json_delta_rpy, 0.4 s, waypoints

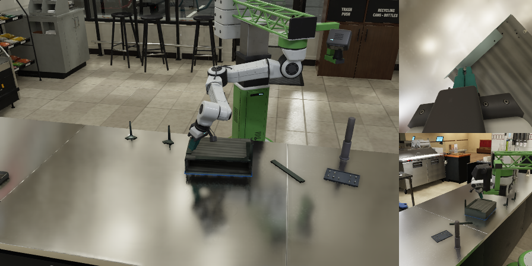R 470 -568 113, -31 -24 -92, -54 84 -4, 6. Base. Camera 1940 -1019 965, -85 28 -45, 32 95 -1

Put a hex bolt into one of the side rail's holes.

{"arm": {"position": {"x": 0.1, "y": -0.4, "z": -2.8}, "rotation": {"roll": 0.1, "pitch": 0.0, "yaw": 0.0}, "grip": 0.00}, "base": {"forward": 0.0, "left": 0.1, "turn_left": 0.0}}
